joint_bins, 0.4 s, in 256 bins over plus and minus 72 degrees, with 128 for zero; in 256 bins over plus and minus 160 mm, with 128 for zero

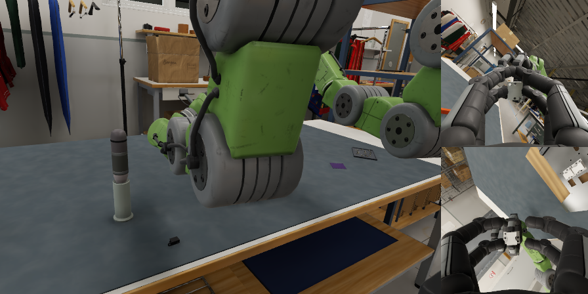R joints 18 9 73 41 107 -137 -156, 604 -163 291, 29 73 -62, -70 -27 -66, 29, tips 18 -22 131, 18 22 131, -18 23 130, -18 -23 131. L joints -9 10 55 19 147 -92 60, 607 -106 302, 14 -88 45, -72 22 65, 0, tips 18 6 146, 18 -4 146, -18 -16 146, -18 19 146. Torso joints 637. Base. Camera -124 363 404, 81 -50 -31, -50 -86 6

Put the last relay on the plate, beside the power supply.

128 128 128 128 128 128 128 58 128 128 128 128 128 128 128 128 128 128 128 128 127 127 127 128 132 127 128 0 128 128 128 128 128 128 128 128 128 128 128 128 128 128 128 128
